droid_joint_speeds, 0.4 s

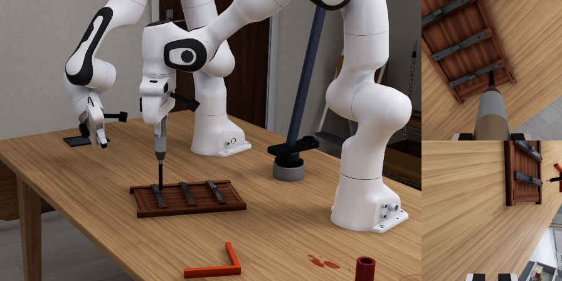R joints -15 15 5 140 60 56 -43, 493 -329 107, -1 75 -67, 30 64 71, 11. L joints 1 8 39 124 -7 50 0, 479 9 244, -1 1 -100, 71 70 0, 32. Camera 1359 1529 774, -54 -78 -31, -83 56 2

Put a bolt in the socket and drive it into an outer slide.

[-0.14, -0.21, -0.17, 0.19, -0.49, -0.23, -0.92, 0.86, 0.00, 0.01, 0.00, 0.01, -0.01, -0.03, 0.00, 1.00]
